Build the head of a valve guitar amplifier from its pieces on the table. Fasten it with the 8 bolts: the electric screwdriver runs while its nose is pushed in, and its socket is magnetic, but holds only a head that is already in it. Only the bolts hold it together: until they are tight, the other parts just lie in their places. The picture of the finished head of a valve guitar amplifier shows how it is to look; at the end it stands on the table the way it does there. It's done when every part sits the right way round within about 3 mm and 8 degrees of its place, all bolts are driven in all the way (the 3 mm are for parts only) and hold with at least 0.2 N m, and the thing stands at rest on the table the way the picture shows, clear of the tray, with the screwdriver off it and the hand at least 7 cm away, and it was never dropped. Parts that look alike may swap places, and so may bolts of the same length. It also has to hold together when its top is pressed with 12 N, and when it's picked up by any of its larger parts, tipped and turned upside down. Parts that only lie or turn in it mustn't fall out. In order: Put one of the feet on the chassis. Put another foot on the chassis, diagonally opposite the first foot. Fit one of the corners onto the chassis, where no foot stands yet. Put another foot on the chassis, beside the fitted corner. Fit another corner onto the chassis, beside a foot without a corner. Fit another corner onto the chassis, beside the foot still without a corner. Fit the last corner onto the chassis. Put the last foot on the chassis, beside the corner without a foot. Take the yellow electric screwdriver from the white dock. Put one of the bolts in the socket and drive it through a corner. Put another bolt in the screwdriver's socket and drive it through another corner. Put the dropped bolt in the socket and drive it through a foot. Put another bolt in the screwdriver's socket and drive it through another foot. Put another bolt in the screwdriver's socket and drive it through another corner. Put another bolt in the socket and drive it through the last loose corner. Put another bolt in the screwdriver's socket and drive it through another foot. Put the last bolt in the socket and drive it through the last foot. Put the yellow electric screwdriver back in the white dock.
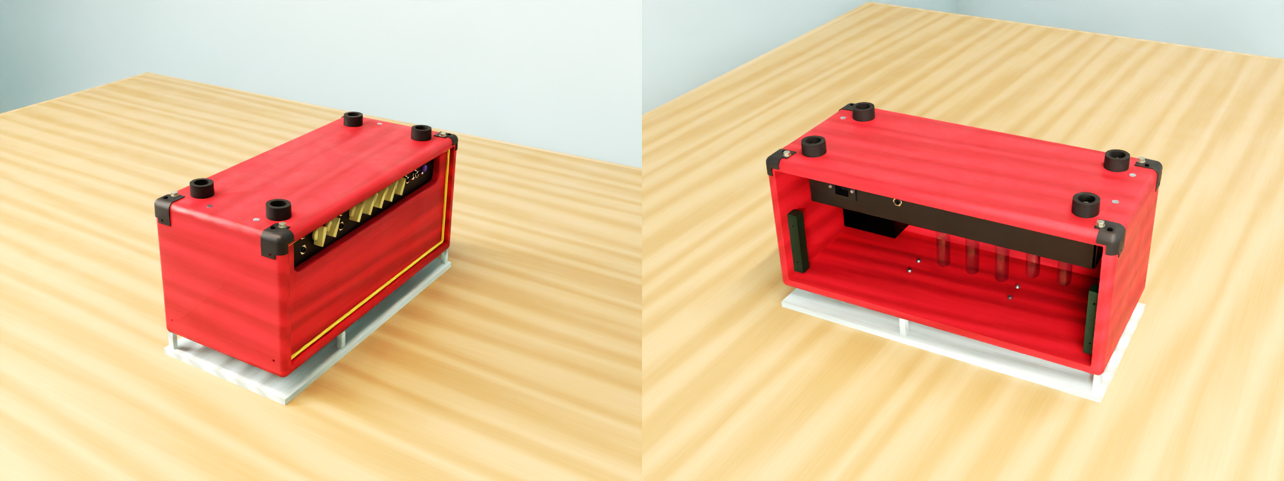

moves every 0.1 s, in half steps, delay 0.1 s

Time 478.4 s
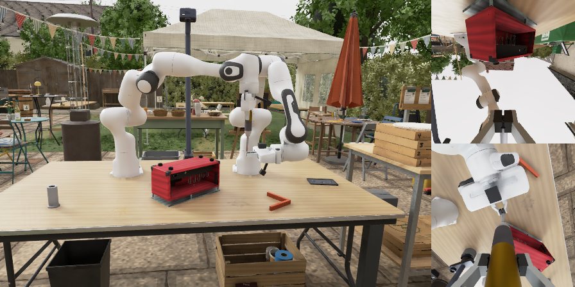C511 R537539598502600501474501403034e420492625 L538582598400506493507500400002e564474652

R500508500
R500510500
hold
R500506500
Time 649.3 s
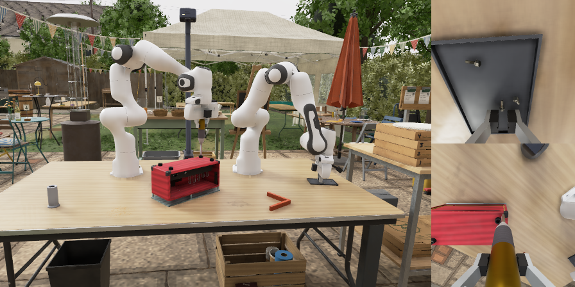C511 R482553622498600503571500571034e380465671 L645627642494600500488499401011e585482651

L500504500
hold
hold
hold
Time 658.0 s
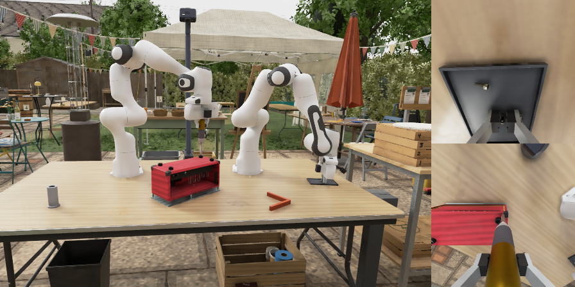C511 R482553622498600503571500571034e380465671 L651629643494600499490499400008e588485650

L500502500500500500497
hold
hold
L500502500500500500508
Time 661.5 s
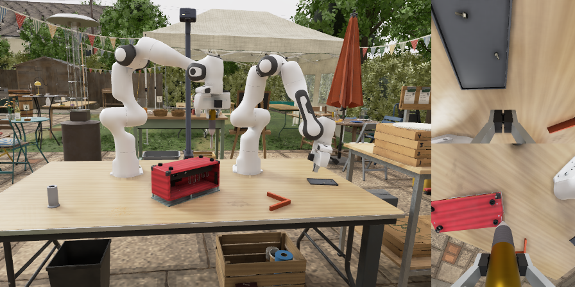C511 R497539614498600502580501560034e387466660 L633611636480598491499491400002e574472663

R584470464500524498500 L403466465484484545500
R586472466500526498500 L403466469484484545500
R585474468498526498500 L403468469485484547500
R583476468498524498500 L401466464487484547500
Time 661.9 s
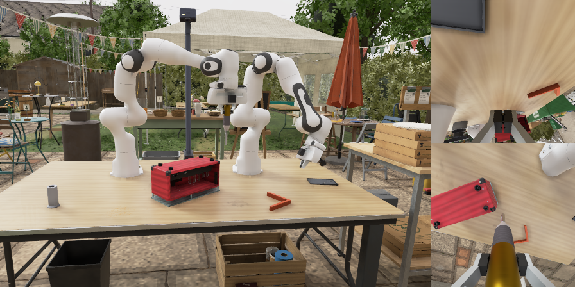C511 R515533607498600502590501543034e400472644 L612605629453585476515482403002e569468672

R584478466500522498500 L401464458487486547500
R579484467500518498500 L403460459487488547500
R571494473500514498500 L405460463489488549500
R548508484 L401460462489488549500
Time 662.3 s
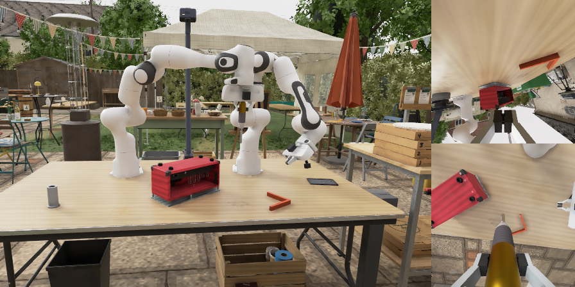C511 R532529600499600502596500528034e416484633 L591597620431563464532482407002e567467676

R525520490498502500500 L397464462491490549500
R511518495 L397466462491492549500
R504512498 L401464462491492549500
R500504498 L401464462492494545500
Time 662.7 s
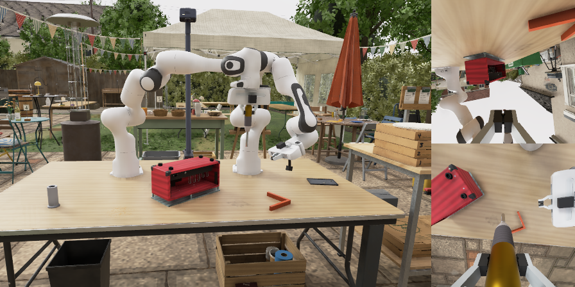C511 R537533598499600502597501526034e424492630 L569589612417534456543490410002e566467673

R500500500 L403468461494494540500
L409472461495496530500
R500500500 L419476462496498522500
L435486468
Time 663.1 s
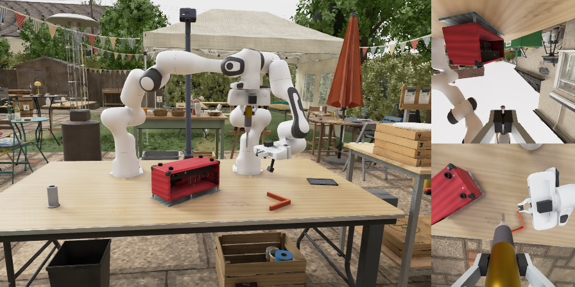C511 R537534598499600502597501526034e424492630 L549583604413510452548498412002e564468668

R500498500 L448494475499498506500
L468498481
L481500488
L491500493
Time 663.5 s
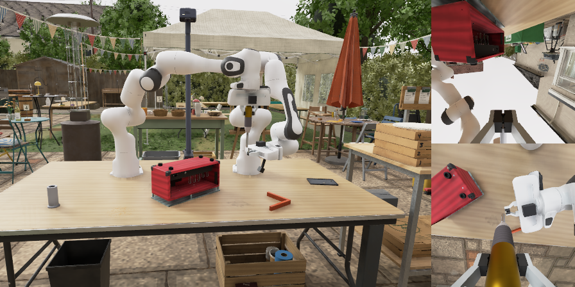C511 R537534598499600502597501526034e424492630 L539581599413506452548499412002e561468666

L494500495
hold
L498500500
hold
hold
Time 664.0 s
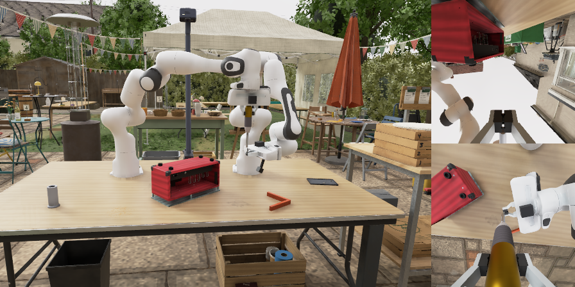C511 R537534598499600502597501526034e424492630 L538581598413506452548499413002e561468666

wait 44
R500500500
R500506500
R500512498
R498514498
R498512498
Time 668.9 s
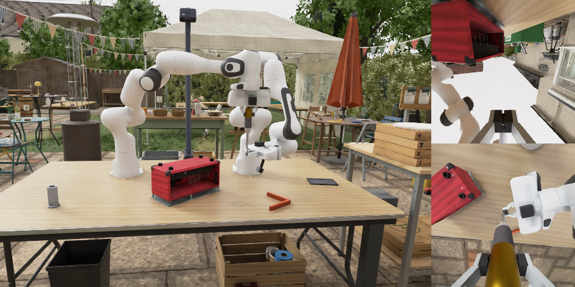C511 R537535598499600502597501526034e424492630 L538581598413506452548499412002e561468666

R500510500
R500510502
R500510502
R502508502
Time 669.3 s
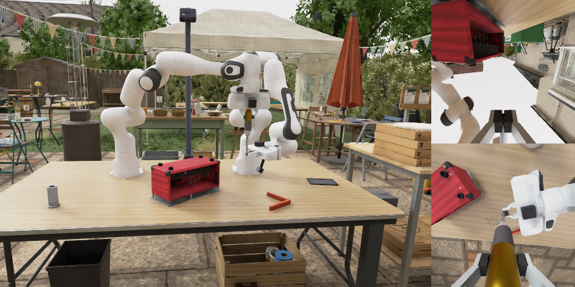C511 R537538597499600502597501526034e423491630 L538581598413506452548499412002e561468666

R504510502 L500498500
R502512500
R500510500502500498500
R500510500
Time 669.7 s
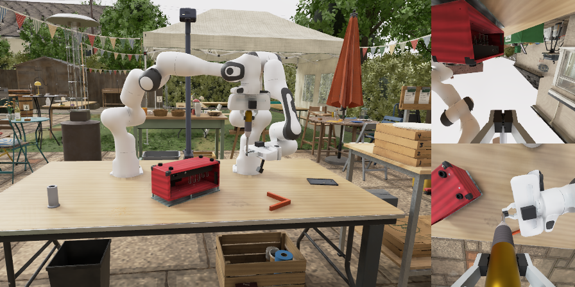C511 R538539598499600502597501526034e423491630 L538581598413507452548499412003e561468666

R500508502500500500500
hold
hold
L500496500500500500500
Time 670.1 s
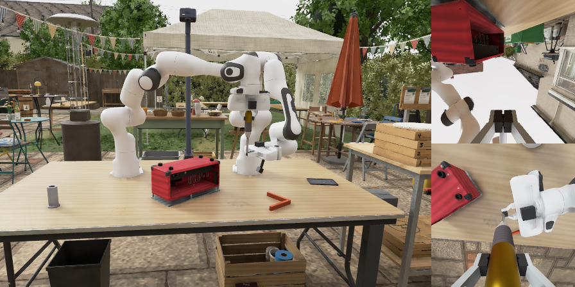C511 R538539598500600502597500526034e423491630 L538581599413507452548499412002e561468666

R500508500
L500498500
hold
hold
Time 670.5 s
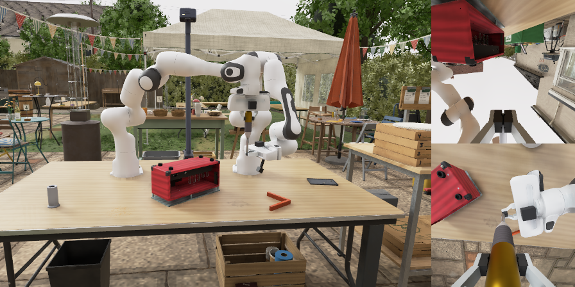C511 R538540598500600502597500526034e423491630 L538581599413507452548500412002e561468666

R498506500
R498504500
R498500500
R498498500
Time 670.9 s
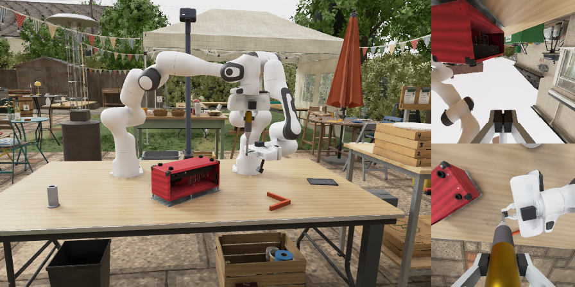C511 R537540598500600502597500526034e423491630 L538581598413507452548500412002e561468666

hold
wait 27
L500500500500500500514
L500500500500500500512
hold
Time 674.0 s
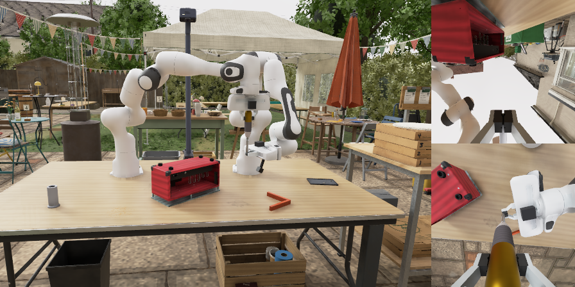C511 R537539598500600502597500526034e422491630 L538581598413507452548499412002e561468666

hold
L502500500
R500484500 L510500505
R498474500 L521500512500500500503
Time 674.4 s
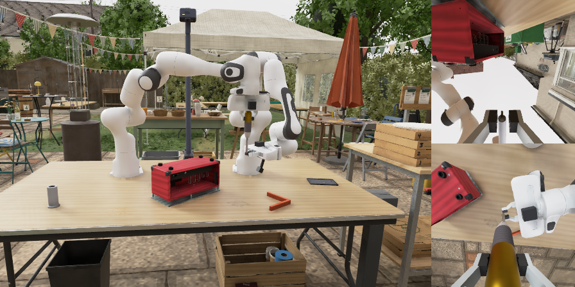C511 R537540598499600502597500526034e423491630 L538581599413507452548499412014e561468666

R484464502 L538502520
R463462505 L556504525500500498500
R437472504 L575510533501502490500
R415492508 L593518537502502482500
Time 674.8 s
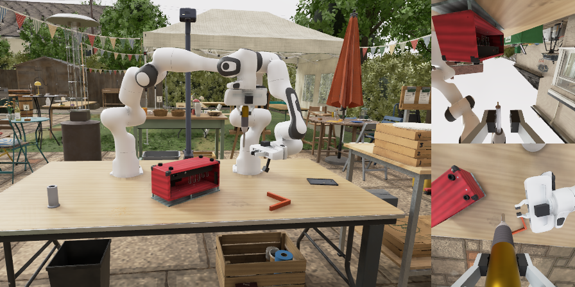C511 R532533598500600502597500526034e419487631 L548582603413508452548499412017e563468667

R403514511 L601526536502502474500
R402522513 L599532532503504468500
R409528509 L595534533504506460500
R419530506 L595534537506508456500
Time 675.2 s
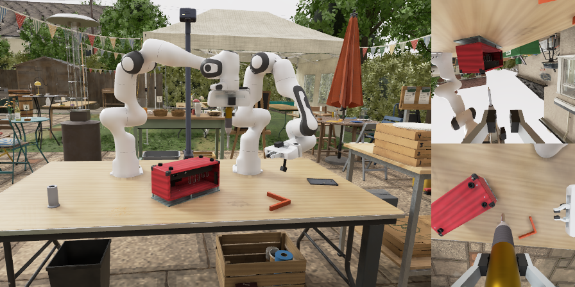C511 R512536601500600502597499526034e402473640 L569588611415526454545491411017e567468670

R443534505 L595532535506510454500
R468534501 L595534535506510454500
R486528501 L595532533506510454500
R496516498 L599532534508512457500
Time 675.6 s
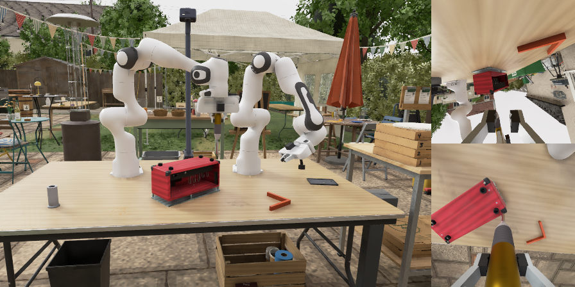C511 R501544602500600502597500526034e394469648 L589594619425554461535481408017e568468673

R500508498 L601530534508514457500
R500504498 L599530538510514457500
L597528539510514455500
L597528539510516457500
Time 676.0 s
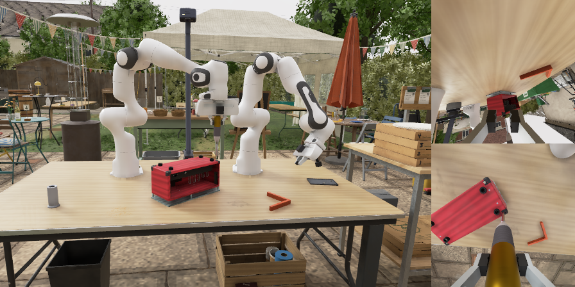C511 R501546601499600502597500526034e394469648 L610600627442577472519479404017e570468673

L599528538512516457500
L601528538514516457500
L601528538514518459500
L599530538514518461500
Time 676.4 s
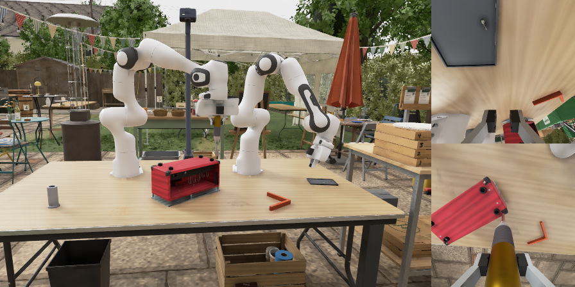C511 R501546601499600502597500526034e394469648 L632606635465592485501484401017e573470669

L597530535514518463500
L595532535513516467500
L589534535511512473500e535534449
L577536533508508481500
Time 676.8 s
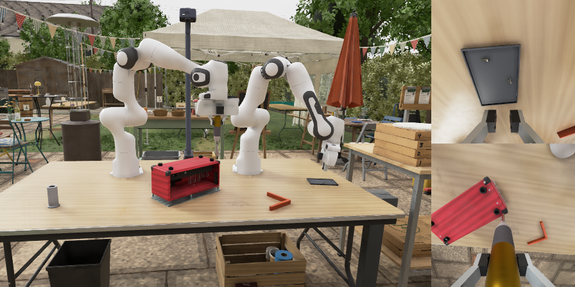C511 R501546601499600502597500526034e394469648 L652612643487599497486495401017e580475661

L554536523505504488500
L531538513
L514532505500500496500
L504522502
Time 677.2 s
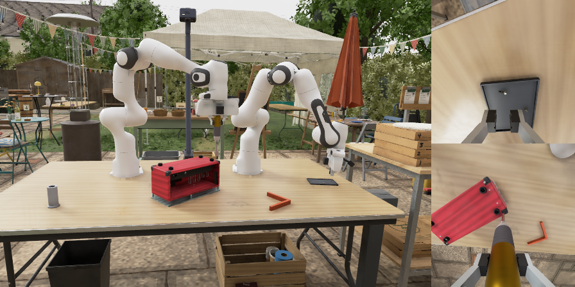C511 R501546601499600502597500526034e394469648 L662620648493600500483499401017e588482653

L500512498
hold
L500502498
hold
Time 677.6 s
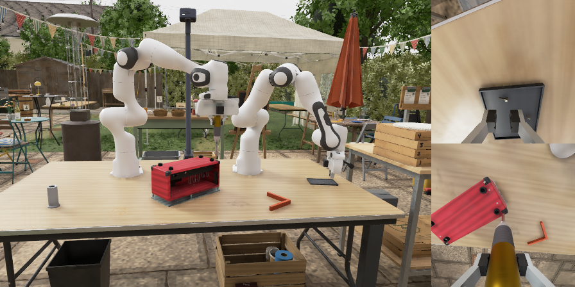C511 R501546601499600502597500526034e394469648 L662622648494600500483499401017e590484652

L500502500
hold
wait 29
R500502500
R500504500
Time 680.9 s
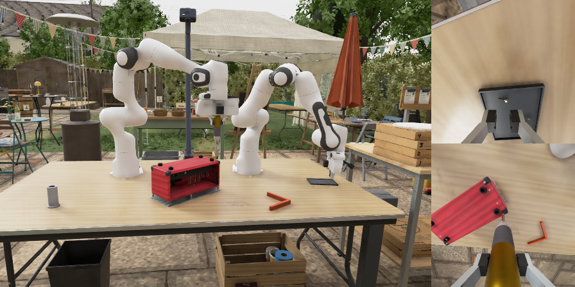C511 R501546601499600502597500526034e394469648 L662623648494600500483499401017e590484651

R500506500
R500506500
R500508500
R500506500
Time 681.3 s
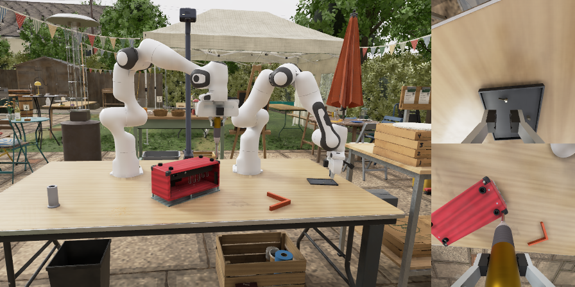C511 R501548601499600502597500526034e394469647 L662623648494600500483499401017e590484651

R500506500
R500506500
hold
R500500500
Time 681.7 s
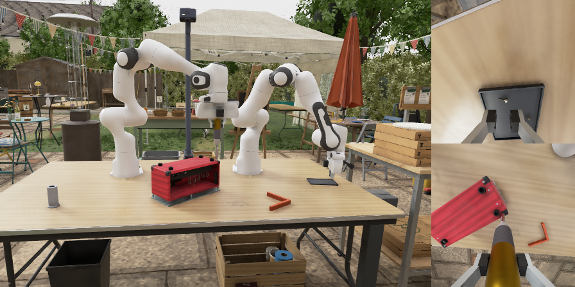C511 R501550601499600502597500526034e395469647 L662623648494600500483499401017e590484651

hold
hold
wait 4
R500502500
R500508500
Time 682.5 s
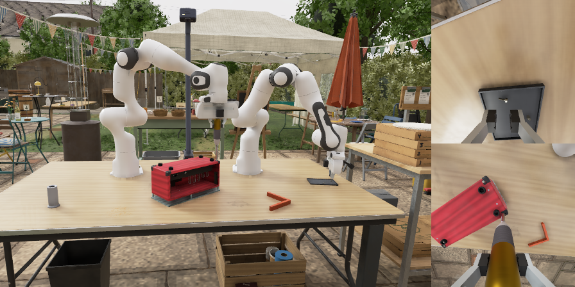C511 R501550601499600502597500526034e395469647 L662623648494600500483499401017e590484651

R500512500
R500512500
R500514500
hold
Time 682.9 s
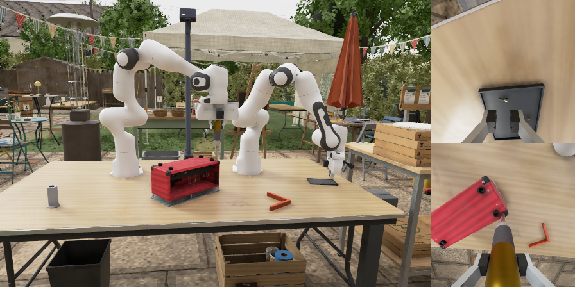C511 R501552601499600502597500526034e395469646 L662623648494600500483499401017e590484651

hold
R498510502
hold
R500512500
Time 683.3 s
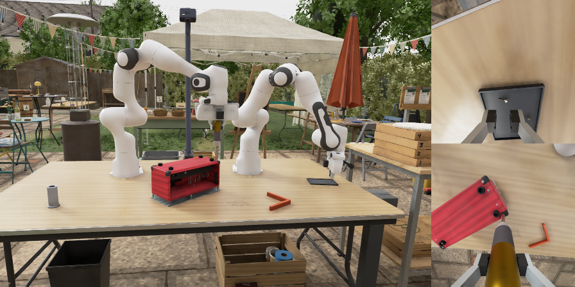C511 R501552601499600502597500526034e395469646 L662623648494600500483499401017e590484651

R500512500
hold
hold
R498512500
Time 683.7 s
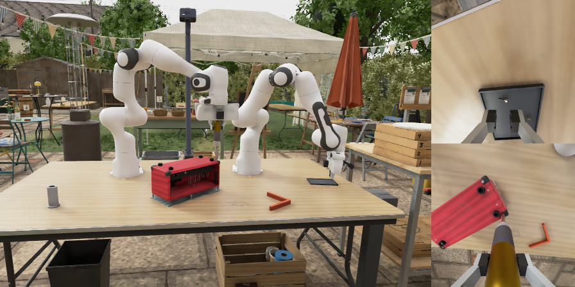C511 R501552601499600502597500526034e395469646 L662623648494600500483499401017e590484651

hold
hold
hold
hold
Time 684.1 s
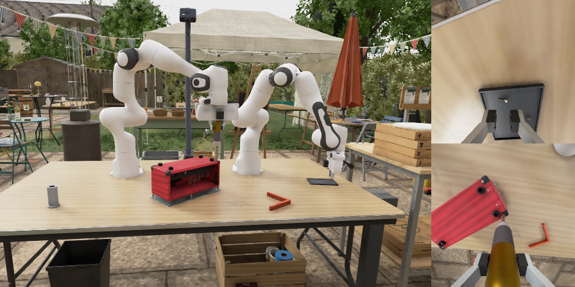C511 R501552601499600502597500526034e395469646 L662623648494600500483499401017e590484651

R500512500
hold
hold
R498512502
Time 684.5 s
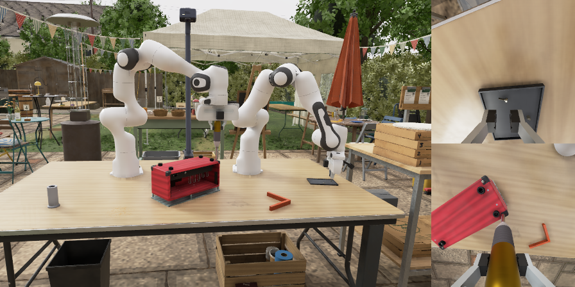C511 R501552601499600502597500526034e395469646 L662623648494600500483499401017e590484651

hold
hold
hold
R500512500
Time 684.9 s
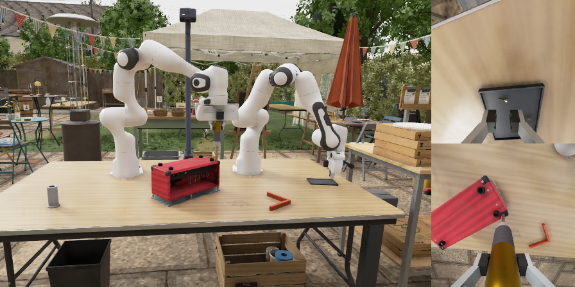C511 R501552601499600502597500526034e395469646 L662623648494600500483499401017e590484651

hold
hold
R498512500
hold
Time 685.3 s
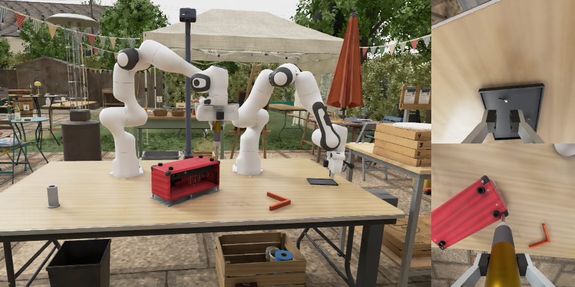C511 R501552601499600502597501526034e395470646 L662623648494600500483499401017e590484651

hold
hold
hold
R500512502
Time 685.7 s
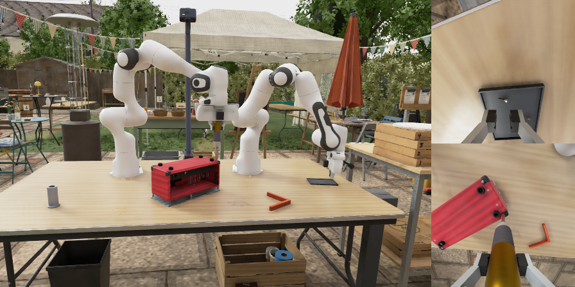C511 R501553601499600502597500526034e395469646 L662623648494600500483499401017e590484651

hold
hold
R498512500
R498514500
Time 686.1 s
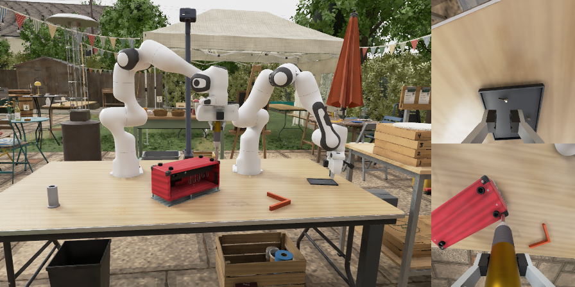C511 R501553601499600502597501526034e395469646 L662623648494600500483499401017e590484651

hold
hold
hold
hold
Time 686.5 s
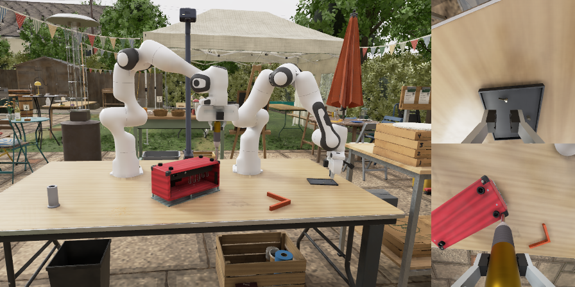C511 R501553601499600502597500526034e395469646 L662623648494600500483499401017e590484651

hold
hold
R498514500
hold
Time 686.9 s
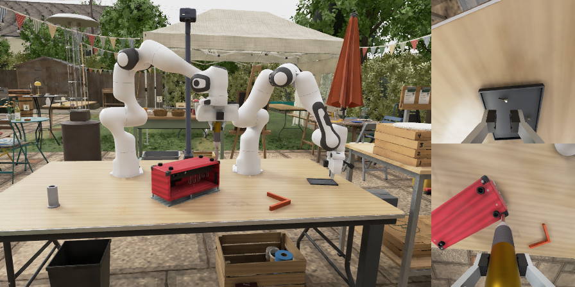C511 R501553601499600502597500526034e395469646 L662623648494600500483499401017e590484651

hold
L500504500500502500500
L500512502500506500500
L498520502502508500500
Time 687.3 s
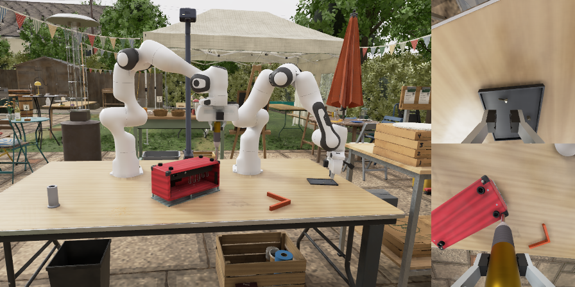C511 R501553601499600502597500526034e395469646 L662623648494600500482499402017e590484651

L498520500
L498518498
L500514500
L498512500
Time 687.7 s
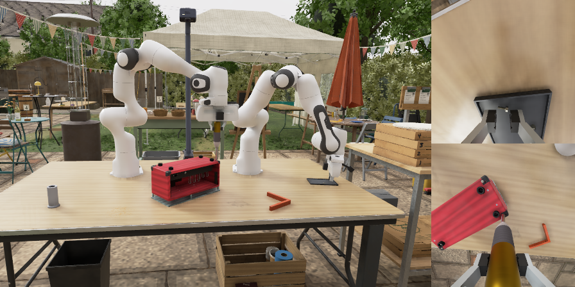C511 R501553601499600502597500526034e395469646 L662627648494600501479500402017e592487650

hold
L500502500
L500502500
hold
hold
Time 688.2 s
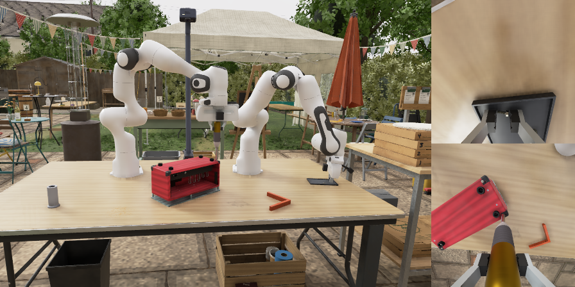C511 R501553601499600502597500526034e395469646 L662628648494600501479500402017e593488649

L500500500
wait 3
L500500500500500500497
L500500500500500500496
L500500500500500500509
L500500500500500500497
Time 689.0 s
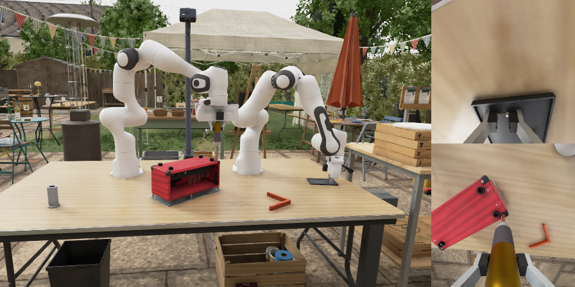C511 R501553601499600502597500526034e395469646 L662628648494600501479500402014e593488649

hold
L496500500
L494500499
L492500497
